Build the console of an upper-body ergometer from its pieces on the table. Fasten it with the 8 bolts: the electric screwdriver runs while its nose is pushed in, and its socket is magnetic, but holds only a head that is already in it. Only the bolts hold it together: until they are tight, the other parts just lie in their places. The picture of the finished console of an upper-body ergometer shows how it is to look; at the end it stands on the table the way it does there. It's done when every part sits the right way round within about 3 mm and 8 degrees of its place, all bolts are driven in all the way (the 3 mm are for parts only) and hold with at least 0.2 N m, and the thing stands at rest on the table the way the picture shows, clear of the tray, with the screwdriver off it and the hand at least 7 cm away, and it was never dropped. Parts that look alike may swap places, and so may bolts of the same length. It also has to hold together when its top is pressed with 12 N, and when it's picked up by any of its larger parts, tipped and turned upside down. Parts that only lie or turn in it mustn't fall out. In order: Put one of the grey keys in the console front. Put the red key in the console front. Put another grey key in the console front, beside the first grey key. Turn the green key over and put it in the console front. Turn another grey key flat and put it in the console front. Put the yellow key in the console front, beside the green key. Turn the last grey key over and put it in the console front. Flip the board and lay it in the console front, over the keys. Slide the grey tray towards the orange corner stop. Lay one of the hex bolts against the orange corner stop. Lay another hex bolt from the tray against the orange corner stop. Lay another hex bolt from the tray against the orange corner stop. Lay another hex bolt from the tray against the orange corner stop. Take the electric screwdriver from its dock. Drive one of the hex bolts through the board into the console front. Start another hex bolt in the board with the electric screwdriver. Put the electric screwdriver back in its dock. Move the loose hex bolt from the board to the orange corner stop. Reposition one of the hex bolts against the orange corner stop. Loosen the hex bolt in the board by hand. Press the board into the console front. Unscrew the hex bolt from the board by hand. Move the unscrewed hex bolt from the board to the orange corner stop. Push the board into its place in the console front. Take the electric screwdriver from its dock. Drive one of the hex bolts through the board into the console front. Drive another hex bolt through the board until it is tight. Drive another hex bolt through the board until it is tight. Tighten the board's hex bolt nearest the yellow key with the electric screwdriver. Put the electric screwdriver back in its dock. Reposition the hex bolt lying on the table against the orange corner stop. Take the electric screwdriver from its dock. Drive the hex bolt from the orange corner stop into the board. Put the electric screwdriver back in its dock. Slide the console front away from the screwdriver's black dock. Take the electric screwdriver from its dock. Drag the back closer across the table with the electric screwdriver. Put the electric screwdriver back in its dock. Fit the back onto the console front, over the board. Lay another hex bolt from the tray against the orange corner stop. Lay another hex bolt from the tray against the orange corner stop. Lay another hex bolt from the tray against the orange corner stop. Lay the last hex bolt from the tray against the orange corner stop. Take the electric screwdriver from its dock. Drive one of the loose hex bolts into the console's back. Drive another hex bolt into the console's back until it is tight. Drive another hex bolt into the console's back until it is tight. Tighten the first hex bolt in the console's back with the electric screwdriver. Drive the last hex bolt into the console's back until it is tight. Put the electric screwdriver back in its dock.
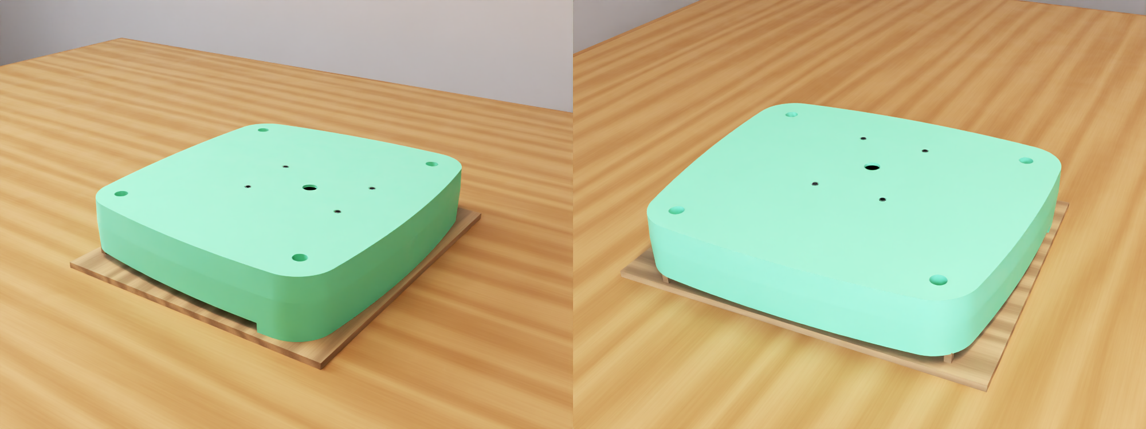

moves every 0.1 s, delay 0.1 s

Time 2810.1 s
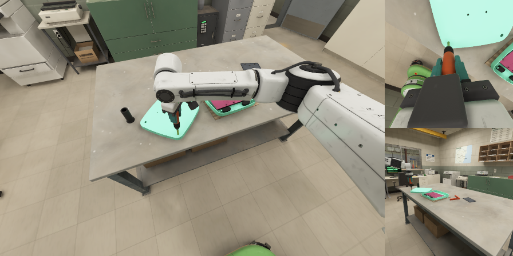C557 R483616336499600505535496593030e566553311 E480556

R494500482
R489500471e496502499
R486500463
R485499461
R485500459
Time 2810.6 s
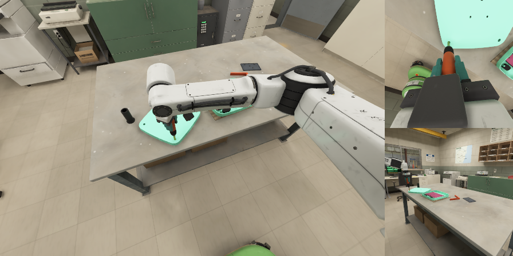C557 R478617323499600508535493593030e564556310 E480556

R485500460e488505499
R485500461
R487499466
R489498473
R493498482
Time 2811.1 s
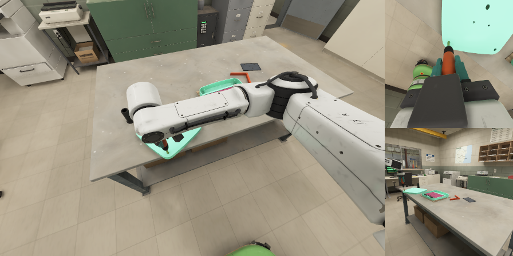C557 R471617306499600507535494593030e557558309 E480556

R497499491
hold
hold
hold
hold
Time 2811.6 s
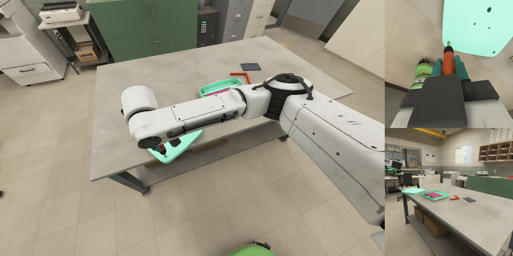C557 R470617304499600506535495593030e557559309 E480556

hold
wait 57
R500496499
R500489499
R501482499
R501479500e501487504
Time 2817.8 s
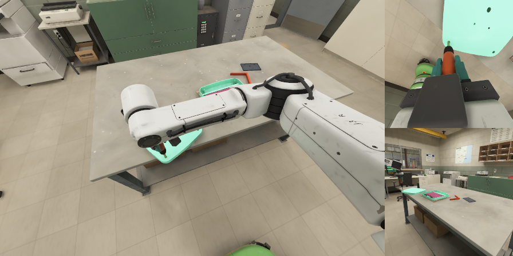C557 R470614304499600505535495593030e557557310 E480556

R501477503499496500500
R501472509500489500500
R501467514500483499500
R501460518500478499500
R500460521500474499500
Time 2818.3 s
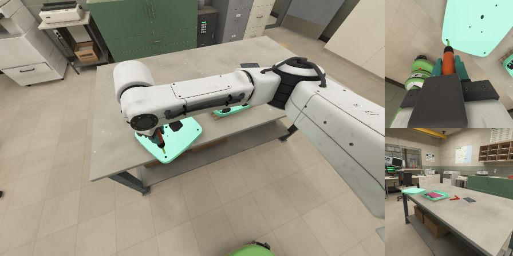C557 R471602307498600504522496598030e557550312 E480556

R500468524500470499500
R501480526499468498500e499479503
R501490527499467498500
R501496527500467499500
R501499526500467499500
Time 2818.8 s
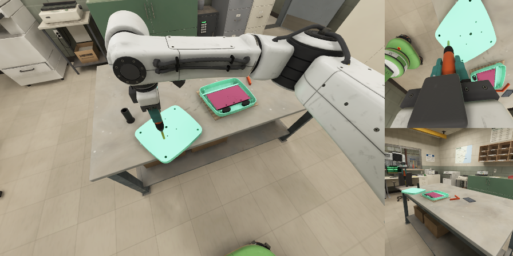C557 R471589320499600502463498593030e557538314 E480556

R502499526500467499500
R502499526500467499500e497493501
R501500526499468500500
R501499525499469499500
R501498522500472499500
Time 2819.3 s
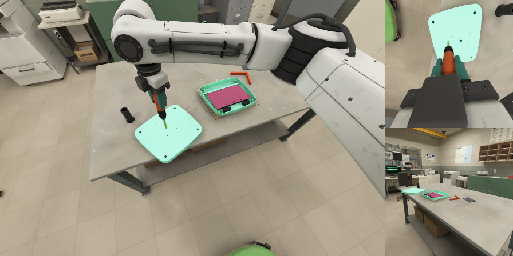C557 R471588333500600501421499562030e555535314 E480556

R501498516500478500500e496495500
R501499510500486500500
R501498505
R500499501500498500500
hold
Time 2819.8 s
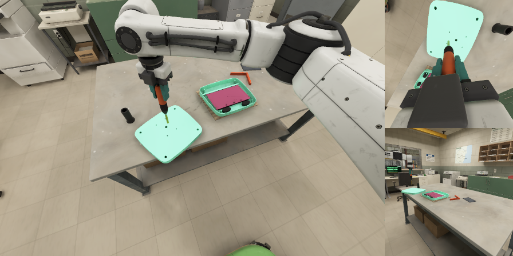C557 R472589340500600500405500532030e553534314 E480556

hold
hold
B501502500
B505506500
B511512500
B517519500
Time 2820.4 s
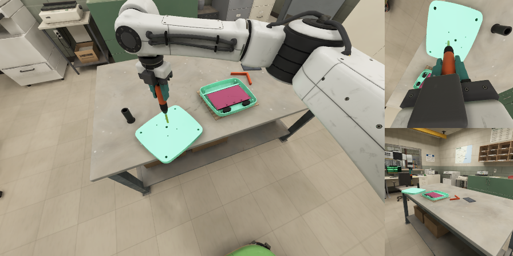C557 R470588341500600500405500532030e550534315 E480556

B522525500
B526530500
B529534500
B532537500
R500499500 B535540500
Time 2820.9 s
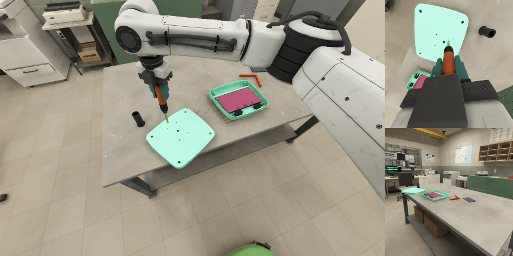C556 R470584344500600500406500534030e551530315 E480556

B536541500
B535540500
B533539500
B531536500
B528532501
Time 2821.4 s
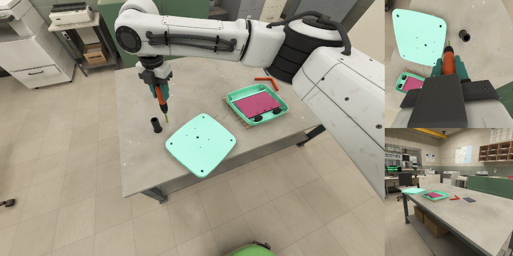C556 R468586343500600500406500533030e547532316 E480556

B524528501
B519522500
B514515500
B508509500
hold
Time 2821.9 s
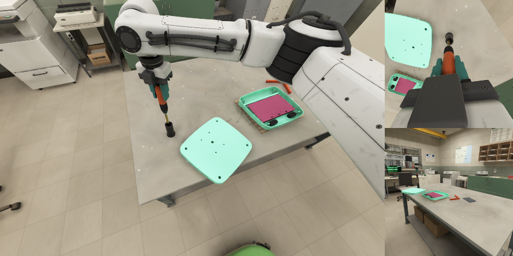C556 R468587346500600500406500533030e549533319 E480556

hold
hold
hold
hold
hold
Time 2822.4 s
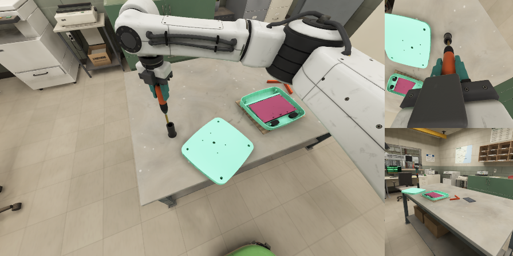C556 R470586343500600500406500534030e551531315 E480556

hold
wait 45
R501502500
R502511500501500500500
R504520500
R504525500501500500500
